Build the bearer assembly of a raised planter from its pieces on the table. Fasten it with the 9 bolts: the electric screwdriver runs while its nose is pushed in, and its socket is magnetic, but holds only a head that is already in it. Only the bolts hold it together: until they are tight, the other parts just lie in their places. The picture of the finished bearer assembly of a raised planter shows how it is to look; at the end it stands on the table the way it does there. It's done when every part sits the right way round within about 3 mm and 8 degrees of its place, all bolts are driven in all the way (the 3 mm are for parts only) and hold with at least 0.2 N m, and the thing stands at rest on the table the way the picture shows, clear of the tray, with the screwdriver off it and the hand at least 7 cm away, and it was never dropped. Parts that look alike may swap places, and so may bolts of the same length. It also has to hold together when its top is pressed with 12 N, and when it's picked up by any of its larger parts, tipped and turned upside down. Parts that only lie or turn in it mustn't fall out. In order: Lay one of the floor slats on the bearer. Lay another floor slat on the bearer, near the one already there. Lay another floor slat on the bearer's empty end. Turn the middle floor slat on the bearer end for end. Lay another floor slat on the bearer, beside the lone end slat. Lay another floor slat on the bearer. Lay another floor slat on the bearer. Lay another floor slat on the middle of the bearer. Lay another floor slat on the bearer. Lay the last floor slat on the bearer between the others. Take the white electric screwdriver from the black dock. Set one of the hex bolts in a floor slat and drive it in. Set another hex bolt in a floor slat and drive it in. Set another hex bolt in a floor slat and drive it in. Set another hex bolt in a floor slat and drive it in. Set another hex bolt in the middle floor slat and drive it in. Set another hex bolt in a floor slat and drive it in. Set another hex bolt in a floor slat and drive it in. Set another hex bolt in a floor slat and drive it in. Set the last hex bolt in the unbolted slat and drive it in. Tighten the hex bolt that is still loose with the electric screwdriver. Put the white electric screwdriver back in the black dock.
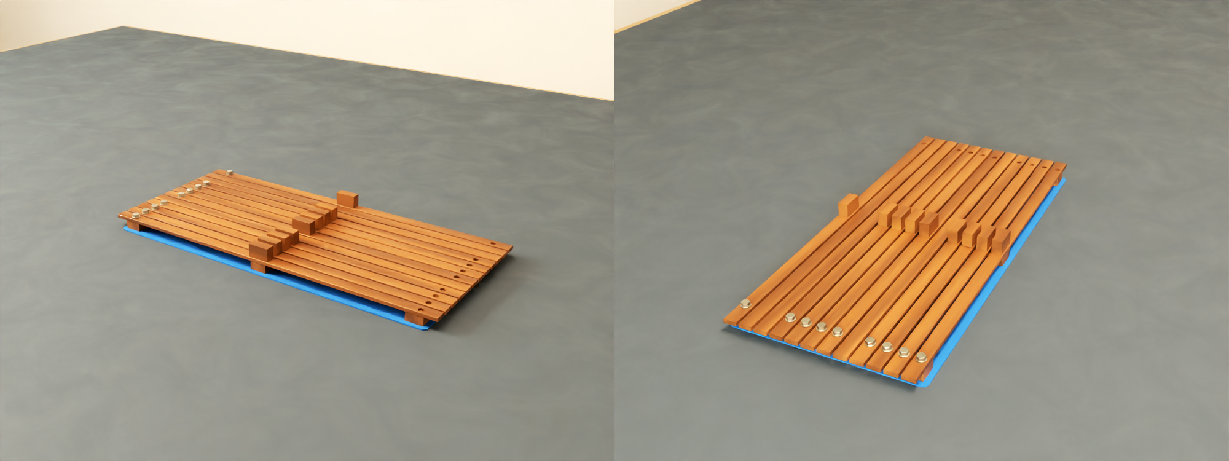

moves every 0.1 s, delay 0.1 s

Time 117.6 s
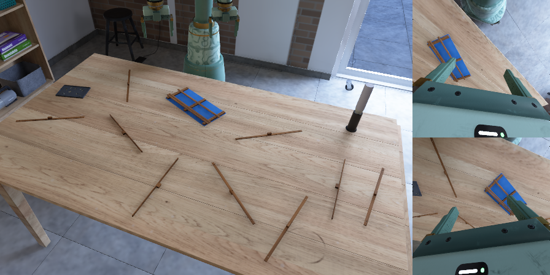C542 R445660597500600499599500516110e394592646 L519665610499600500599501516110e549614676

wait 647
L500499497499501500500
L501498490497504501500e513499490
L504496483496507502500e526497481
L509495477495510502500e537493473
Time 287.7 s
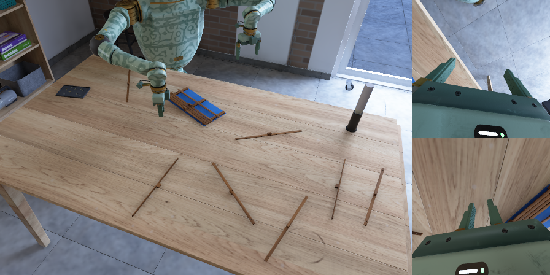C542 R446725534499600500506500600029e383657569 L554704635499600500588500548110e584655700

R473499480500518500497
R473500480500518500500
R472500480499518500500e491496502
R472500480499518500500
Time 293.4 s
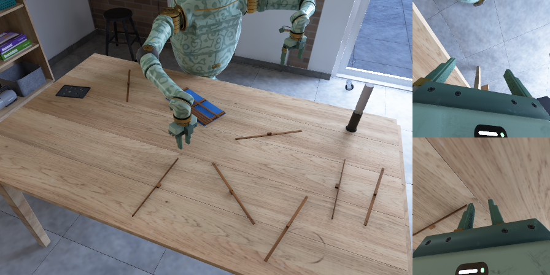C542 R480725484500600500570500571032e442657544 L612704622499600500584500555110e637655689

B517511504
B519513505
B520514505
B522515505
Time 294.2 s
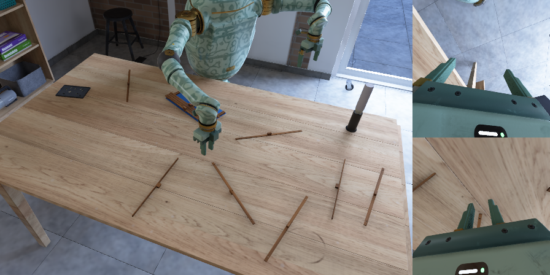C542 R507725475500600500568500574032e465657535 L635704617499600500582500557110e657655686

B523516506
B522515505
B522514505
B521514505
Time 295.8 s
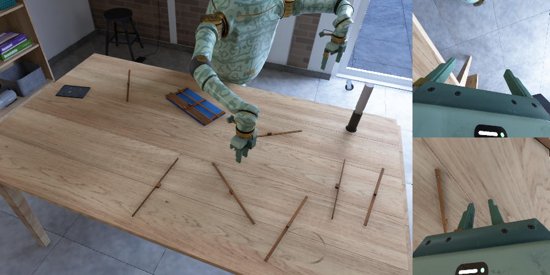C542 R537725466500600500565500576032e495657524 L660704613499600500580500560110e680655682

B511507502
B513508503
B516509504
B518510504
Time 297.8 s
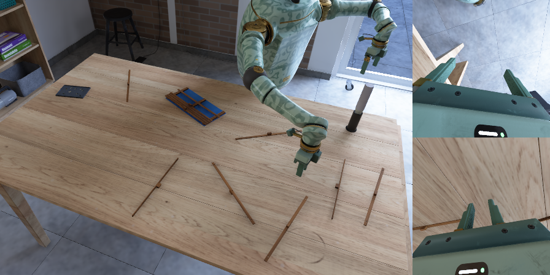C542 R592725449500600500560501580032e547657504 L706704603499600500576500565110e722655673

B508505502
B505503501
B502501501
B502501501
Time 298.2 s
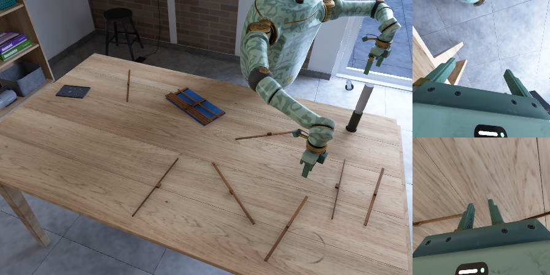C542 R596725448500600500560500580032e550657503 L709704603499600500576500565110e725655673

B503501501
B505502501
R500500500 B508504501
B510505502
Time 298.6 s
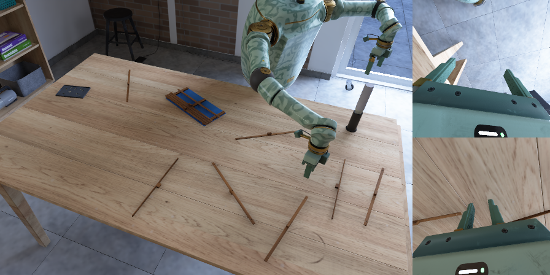C542 R598725447500600500560500580032e553657502 L711704602499600500575500566110e727655672

B512506503
B515507503
B517508503
B519509504
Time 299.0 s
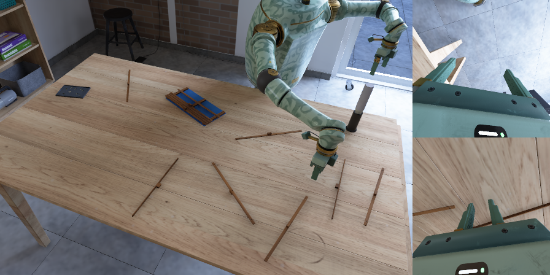C542 R606725445500600500559500581032e560658499 L717704601499600500575500566110e733655671

B520510504
B521511505
B522511505
B523511505
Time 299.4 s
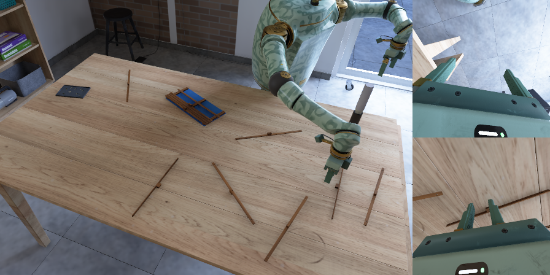C542 R618725441500600500558500582032e571658495 L727704599499600500574500567110e741655669

B524511505
B524512505
B524512505
B524511505
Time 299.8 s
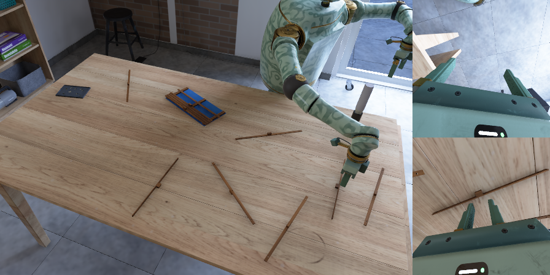C542 R632725437500600500557500582032e584658490 L738704596499600500573500568110e752655667

B523511505
B522511505
B521510505
B519509504
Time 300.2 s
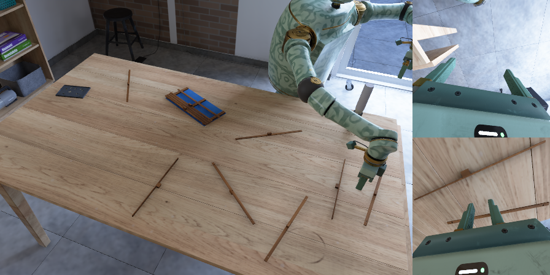C542 R645725434500600500555500583032e596658486 L749704594499600500572500569110e761655665

B517508503
B516507503
B514507503
B511506503
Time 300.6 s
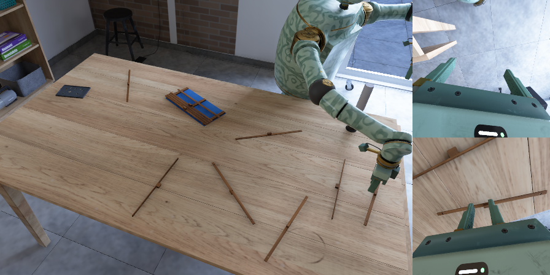C542 R653725431500600500555500584032e604657483 L756704593499600500571500570110e767655664

B509504502
B506503501
B504502501
hold
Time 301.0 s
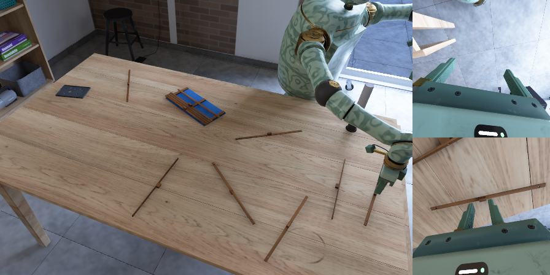C542 R657725430500600500554500584032e608658482 L759704592499600500571500570110e770655663

hold
hold
hold
hold
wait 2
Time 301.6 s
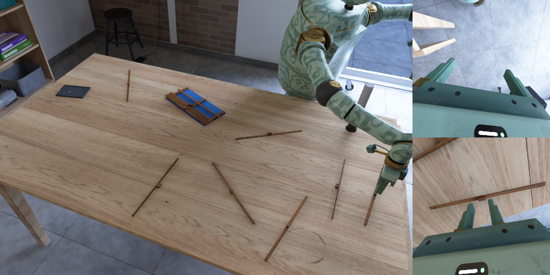C542 R657725430500600500554500584032e608658482 L759704592499600500571500571110e770655664

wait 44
R500500501
R500506501
R499512502500501500500
R499514502
R499513502
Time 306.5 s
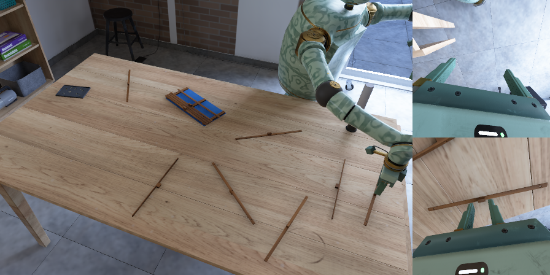C542 R657730431500600500555500584032e608659482 L759704592499600500571500571110e770655664

R500511501
R500510500
R500506500
hold
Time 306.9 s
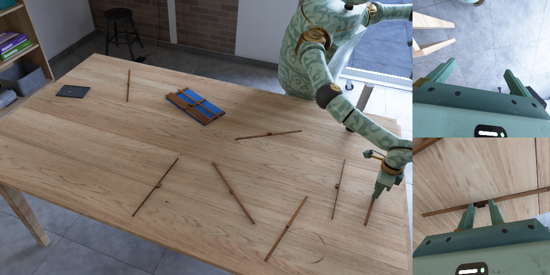C542 R657734431500600500555500584032e609662482 L759704592499600500571500571110e770655664

hold
R500499500500500500468
hold
hold
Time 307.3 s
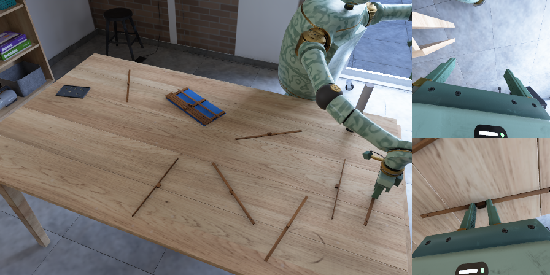C542 R657734431500600500555500584017e610662482 L759704592499600500571500571110e770655664

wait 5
R499499501
hold
hold
hold
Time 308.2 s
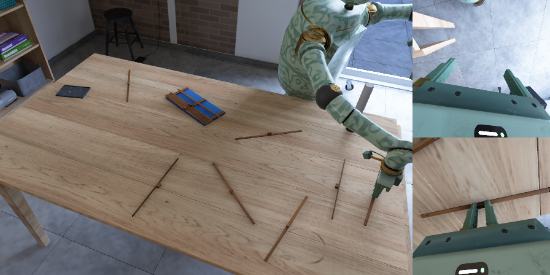C542 R657734431500600500555500584017e609662482 L759704592499600500571500571110e770655664

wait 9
R500497500
R500490500
R500483502500499500500
R500477508500496500500
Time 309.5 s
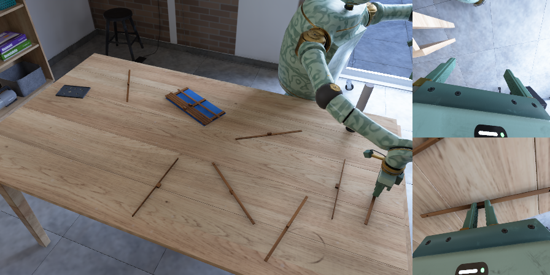C542 R657730431500600500554500584017e608660482 L759704592499600500571500571110e770655664

R501477516500492500500
R502485525501487500500
R502494532501483500500
R503496535501481500500
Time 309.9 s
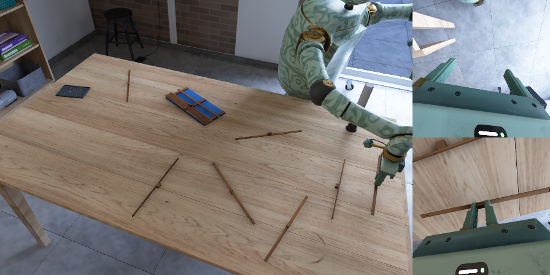C542 R658724442500600499536501593017e600657482 L759704592499600500571500571110e770655664

R504496536501481500500
R504497537501481500500
R503498537501481500500
R503498537501481500500e490496502
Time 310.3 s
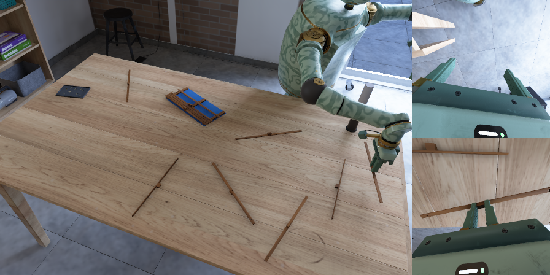C542 R660722458500600499509501600017e593656483 L759704592499600500571500571110e770655664

R504497537501481500500
R504497536501481500500
R504498536501481500500
R504498536500481500500
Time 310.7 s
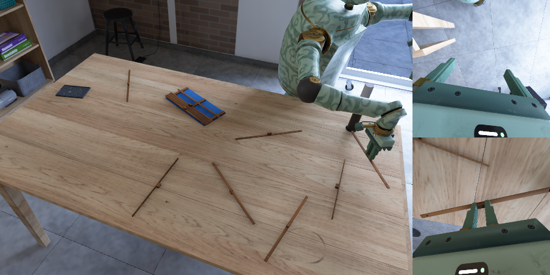C542 R661722471500600500484500599017e591655484 L759704592499600500571500571110e770655664

R504498536500481500500
R503498536501481500500
R503498535501481500500
R503498535501481500500
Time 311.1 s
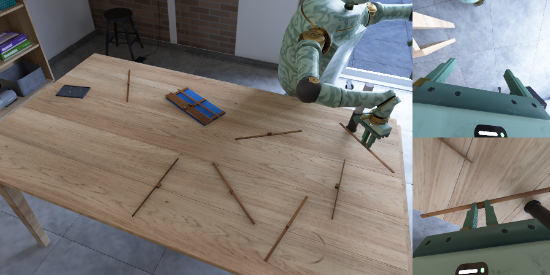C542 R663721488500600500454501589017e591655484 L759704592499600500571500571110e770655664

R503497533500483500500
R503498526500487500500
R502499517501491500500
hold
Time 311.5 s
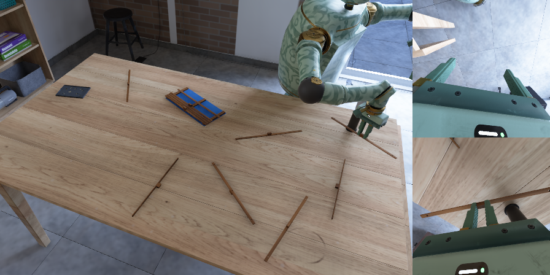C542 R664720497500600500440500580017e593656483 L759704592499600500571500571110e770655664

R500499502
hold
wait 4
B499500499
B496498492
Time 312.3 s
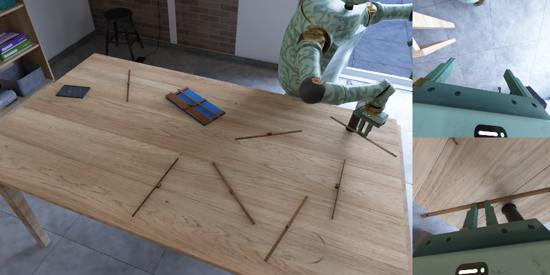C542 R664720497500600500439500580017e593656483 L759704592499600500571500570110e770655663

B489494479
B482491465
B475488453
B469486442
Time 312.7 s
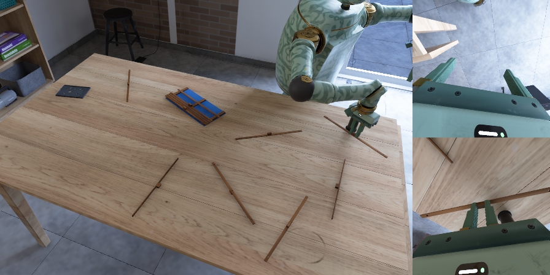C542 R648720497500600500446500584017e572656491 L751704585499600500576500565110e766655653

B465484434
B462482428
B459482424
B459482424
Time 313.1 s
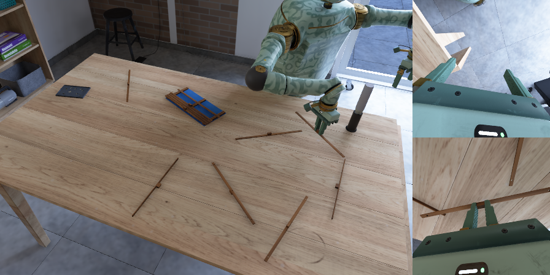C542 R608720503501600500463500593017e530656513 L726704569499600501587500548110e754655631

B461482427
B464483433
R500500500500500501500 B469486441
R501499501 B475488452
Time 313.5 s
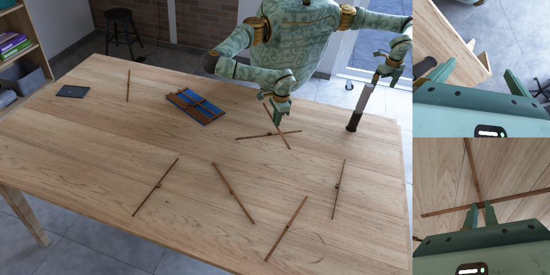C542 R567720518501600500483500599017e495656542 L696704558500600501596500529110e738655614

B481491465
B488494478
B495497490
B497495490
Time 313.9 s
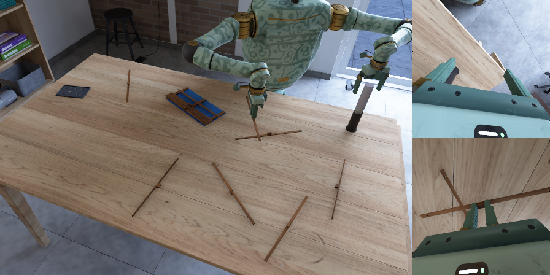C542 R551720528500600500493500600017e484656554 L683704555500600501598500520110e731655608

B494488479
B489481464
B485475451
B482470441
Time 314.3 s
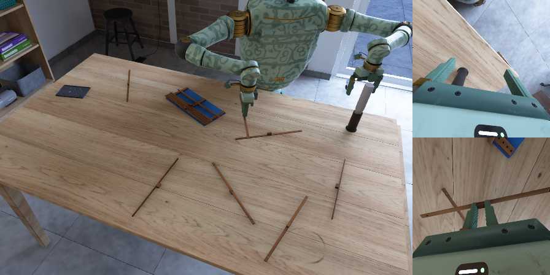C542 R535720533500600500501500600017e468655568 L669704550499600501599501512110e718655598

B479466433
B477464428
B476462425
B476462425
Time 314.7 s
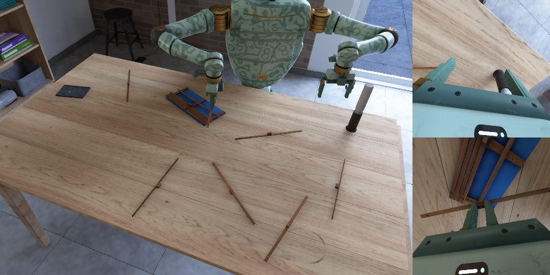C542 R492720557500600500523500597017e437656603 L626704543500600501599500489110e689655579

B477464428
B479467435
B483471444
B486477455
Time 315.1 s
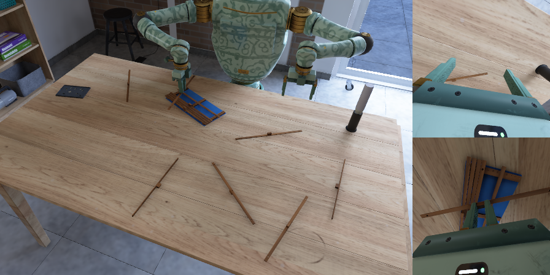C542 R464720582500600500540500592017e416656640 L594704545500600501596500472110e658655569

B490484468
B495491483
hold
hold
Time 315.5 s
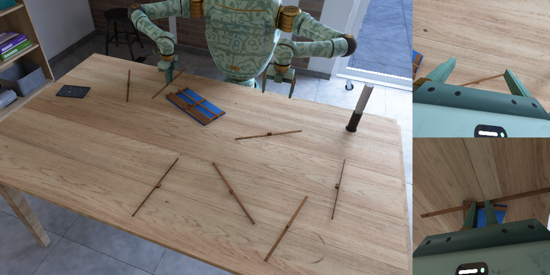C542 R453720595500600500547500588017e411656653 L579704548500600501594500465110e648655566

hold
hold
hold
hold
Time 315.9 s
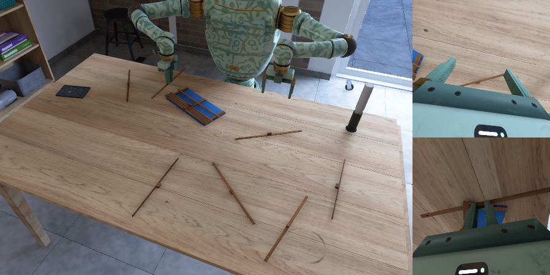C542 R453720595500600500547500588017e411656653 L579704547500600501594500465110e648655567

hold
hold
hold
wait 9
R505500498500496500500
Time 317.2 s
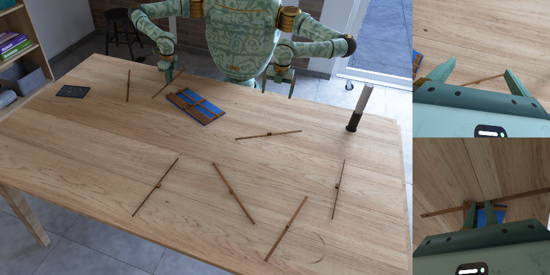C542 R453720594500600500547500588017e411656653 L579704547500600501594500465110e649655567

R512500495500491500500
R517501493500486500500
R521501492500484500500
R522501491499483500500
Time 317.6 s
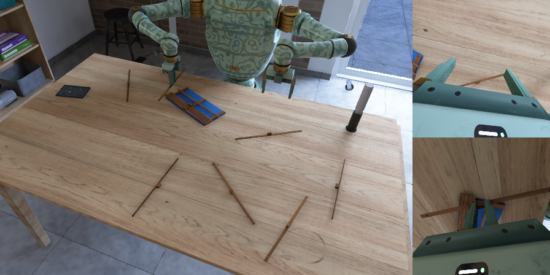C542 R460721592500600501530500595017e413657646 L579704547500600501594500465110e649655567

R523501491499482500500
R523501491500482500500
R523501491500482500500
R522502491500482499500
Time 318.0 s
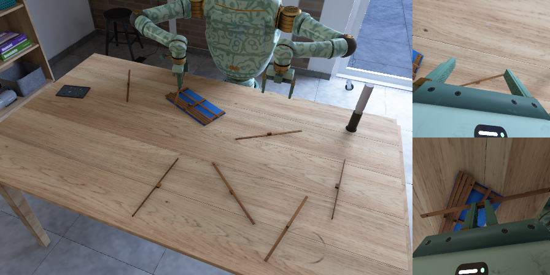C542 R470721588499600500504500600017e417658637 L579704547500600501594500465110e649655567

R522502491500483499500
R523501491499483500500
R523501491499482500500
R523501491500482500500
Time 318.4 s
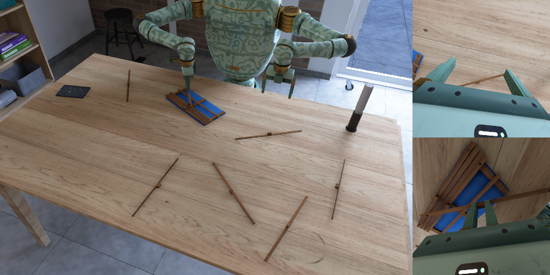C542 R479722584500600500478500597017e422660628 L579704547500600501594500465110e649655566

R523501491500482500500
R523501490499483500500
R522502491499483499500
R522501491500482500500
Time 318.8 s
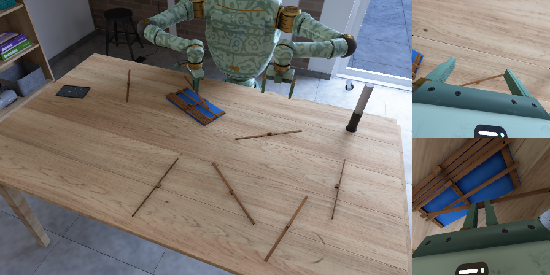C542 R489723580500600500453500588017e429663620 L579704547500600501594500465110e649655566

R522501492500482500500
R519501493499485500500
R515501494499488500500
R509500496500493500500
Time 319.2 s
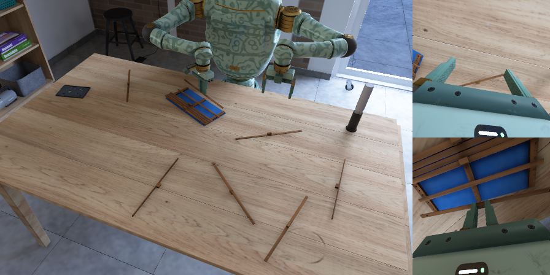C542 R498724576499600500433500574017e435664614 L579704547500600501594500465110e649655567

hold
hold
hold
hold
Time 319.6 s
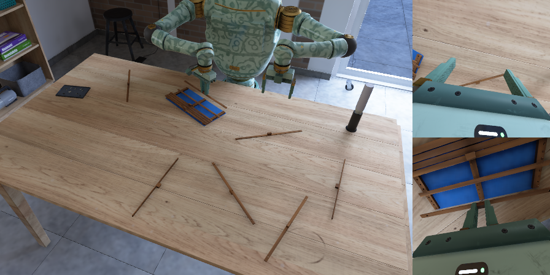C542 R498724576500600500433500574017e436665613 L579704547500600501594500465110e649655567

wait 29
R500503501
R500509502
R500513502
R499513501
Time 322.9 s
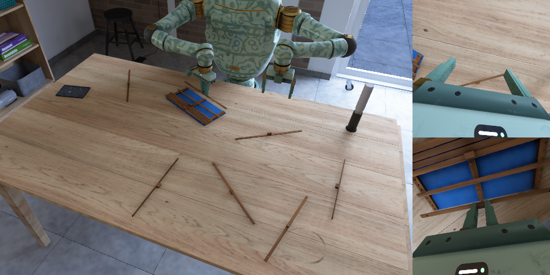C542 R498727576500600500433500574017e436667614 L579704547500600501594500465110e649655567

R499511501
R500508500
R500506500
R500503501
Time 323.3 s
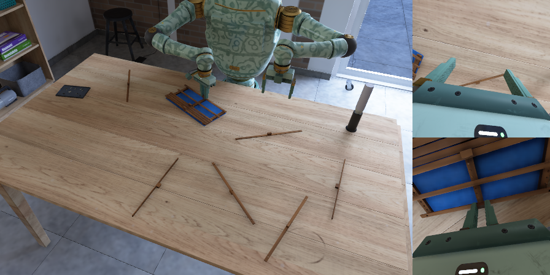C542 R498731576500600500433500574017e436670614 L579704547500600501594500465110e649655567

R500501501
R500501501
hold
hold
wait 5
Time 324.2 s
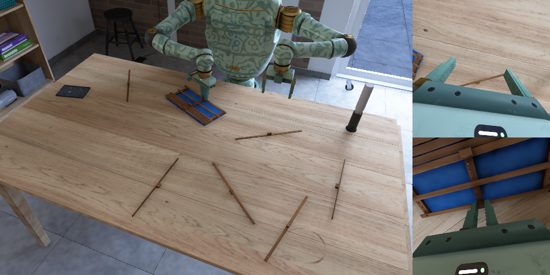C542 R498731576500600500433500574017e436670615 L579704547500600501594500465110e649655567

hold
hold
hold
hold
hold
hold
hold
hold
hold
hold
hold
hold
hold
hold
hold
hold
hold
hold
hold
hold
hold
R501500500500499500500
hold
hold
hold
hold
R500500500
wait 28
R500500500499500500515
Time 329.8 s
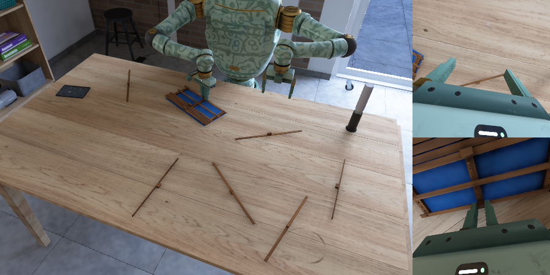C542 R498732576500600500432500574017e436670614 L579704547500600501594500465110e649655567

R500500500499500500510
hold
hold
hold
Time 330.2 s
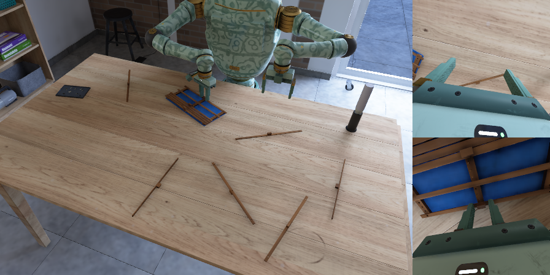C542 R498732576500600499432500574029e436670615 L579704547500600501594500465110e649655567

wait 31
R500500500
R500501500
R501502501
R501502501
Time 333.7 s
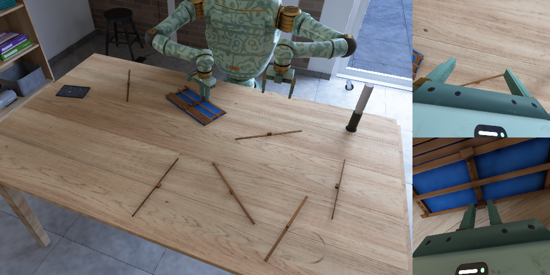C542 R498732576500600499432501574027e436671615 L579704547500600501594500465110e649655567

R500499500
R500499500
hold
hold
